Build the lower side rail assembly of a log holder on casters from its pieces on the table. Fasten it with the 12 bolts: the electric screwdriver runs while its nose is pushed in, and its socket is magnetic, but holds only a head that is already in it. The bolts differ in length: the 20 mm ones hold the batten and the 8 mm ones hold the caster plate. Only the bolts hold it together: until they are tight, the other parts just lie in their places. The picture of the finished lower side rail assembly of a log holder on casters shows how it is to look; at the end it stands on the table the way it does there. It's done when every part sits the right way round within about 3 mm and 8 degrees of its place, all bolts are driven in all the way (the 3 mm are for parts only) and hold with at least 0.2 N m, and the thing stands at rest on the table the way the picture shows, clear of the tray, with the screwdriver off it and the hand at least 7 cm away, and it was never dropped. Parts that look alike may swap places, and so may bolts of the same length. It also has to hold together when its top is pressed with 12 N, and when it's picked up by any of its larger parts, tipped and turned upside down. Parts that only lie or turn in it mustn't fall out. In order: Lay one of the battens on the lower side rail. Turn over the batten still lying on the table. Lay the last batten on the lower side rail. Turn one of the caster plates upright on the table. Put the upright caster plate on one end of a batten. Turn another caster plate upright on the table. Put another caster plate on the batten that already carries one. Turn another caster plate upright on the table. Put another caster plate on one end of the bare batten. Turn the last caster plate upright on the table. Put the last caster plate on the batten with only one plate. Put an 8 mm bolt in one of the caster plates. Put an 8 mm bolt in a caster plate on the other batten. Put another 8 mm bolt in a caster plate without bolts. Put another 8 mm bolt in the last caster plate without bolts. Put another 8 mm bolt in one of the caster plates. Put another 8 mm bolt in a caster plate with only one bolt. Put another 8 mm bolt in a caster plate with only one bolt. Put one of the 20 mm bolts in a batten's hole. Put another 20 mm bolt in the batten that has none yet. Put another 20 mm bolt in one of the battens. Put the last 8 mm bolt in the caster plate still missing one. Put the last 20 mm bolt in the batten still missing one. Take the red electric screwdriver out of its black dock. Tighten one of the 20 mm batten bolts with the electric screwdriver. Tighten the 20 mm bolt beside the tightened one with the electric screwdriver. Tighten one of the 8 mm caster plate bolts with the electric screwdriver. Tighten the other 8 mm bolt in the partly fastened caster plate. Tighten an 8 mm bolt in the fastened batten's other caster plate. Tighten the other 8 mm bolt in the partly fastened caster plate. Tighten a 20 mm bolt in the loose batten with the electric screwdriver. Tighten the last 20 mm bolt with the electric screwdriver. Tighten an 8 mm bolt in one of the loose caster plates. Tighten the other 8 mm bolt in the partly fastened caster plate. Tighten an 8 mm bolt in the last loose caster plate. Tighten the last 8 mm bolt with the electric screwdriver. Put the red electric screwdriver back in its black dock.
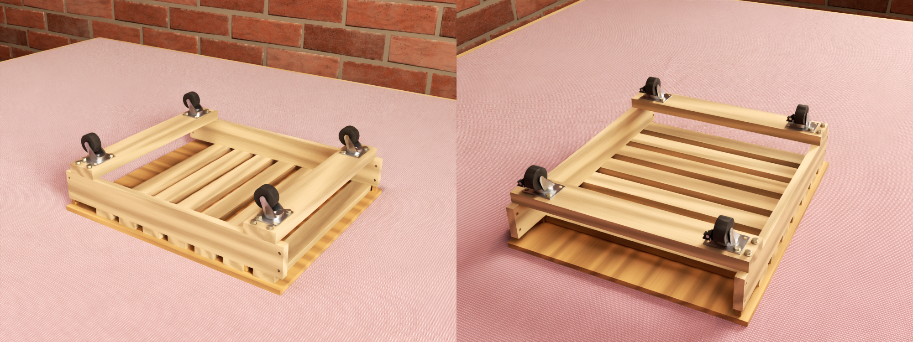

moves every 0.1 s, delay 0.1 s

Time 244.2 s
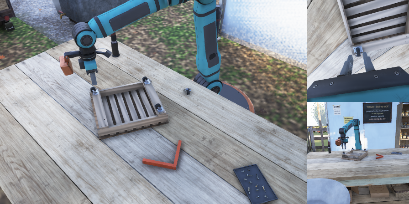C543 R432688490501600500531500405030

R501485501
R501491500
hold
hold
hold
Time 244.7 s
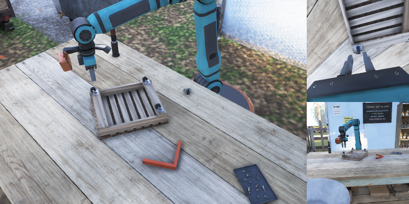C543 R432684490501600500531500405030

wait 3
B497496500
B489487500
B479475500
B471465500
B466459500
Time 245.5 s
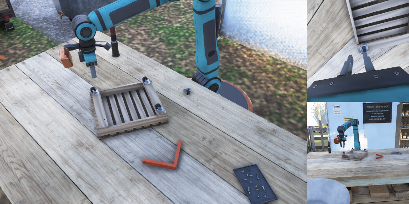C543 R431684501501600500531500405030

B463457500
B465458500
B471464500
B479475500
B489487500
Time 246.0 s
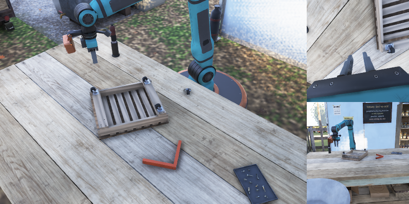C543 R428684527501600500531500405030

hold
hold
hold
hold
hold
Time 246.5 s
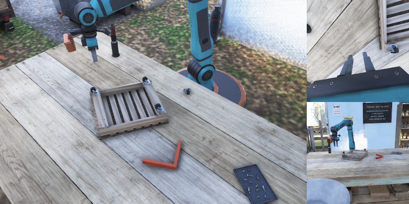C543 R428684528501600500531500405030

hold
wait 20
R502498500500499500515
R504498500501497500500
R507498499502494499500
R512500498503491498500
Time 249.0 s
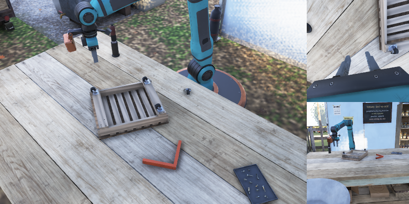C543 R429684528501600501534501406045

R520503496505487497500
R531507495506484497500
R543508492506483497500
R552509491506483497500
R558508490506483496500
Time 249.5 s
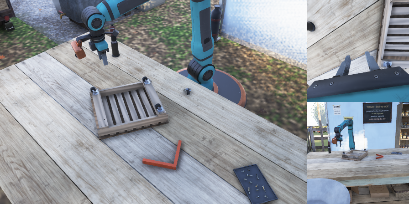C543 R443687525504599511555506417045

R560507489506482496500
R561505489506482496500
R561504489506482496500
R561503490506482496500
R561503489506483495500
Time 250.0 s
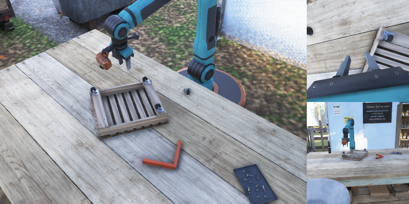C543 R471690520505597522577510437045

R560503489506483495500
R560504489506483495500
R561504489506482496500
R561504488506482496500
R561504488506483496500
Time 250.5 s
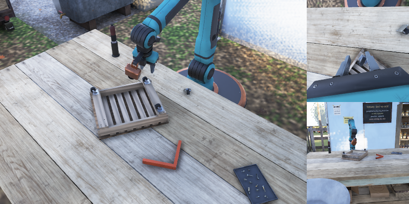C543 R498693514503594533592510463045

R561505489506483495500
R561506490506483495500
R561509490505483495500
R558513490505483495500
R554517490506483495500
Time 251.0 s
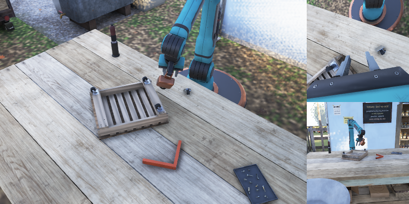C543 R525696509498591542599506491045

R546520491506483496500
R536521493505485496500
R526519496504487496500
R517516497503491497500
R511513498502494498500
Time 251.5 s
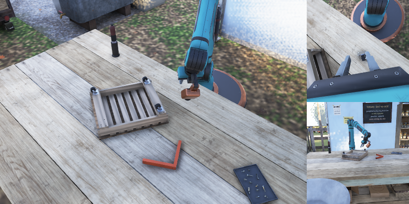C543 R541705505492587549599501515045

R506511499
R503508500
R501505501
R501503501
hold
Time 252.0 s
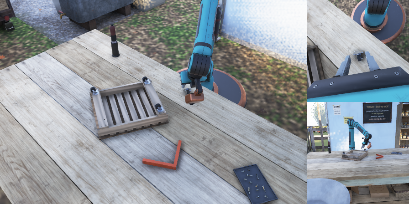C543 R543710505492587549599500517045

R500500501
hold
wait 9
R500501502
R500506503
R499510505
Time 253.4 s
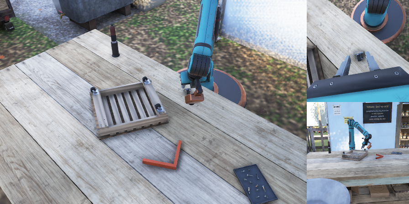C543 R543711505492587549599500517045

R499511505
R499509504
R500508502
R500507501
R500506501
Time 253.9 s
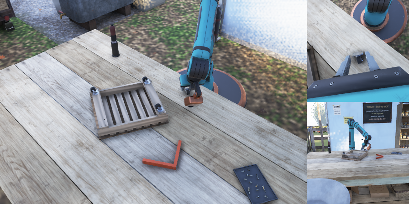C543 R542715506492587549599500517045

R500504501
R501503501
R501502501
R500502501
hold
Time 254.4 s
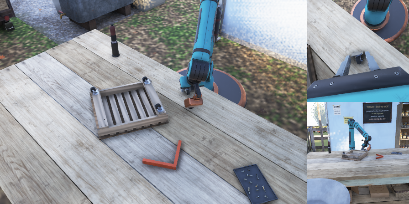C543 R542717506492587549599500517045

R500501501
hold
R500500501500500500497
hold
R500499501500500500497
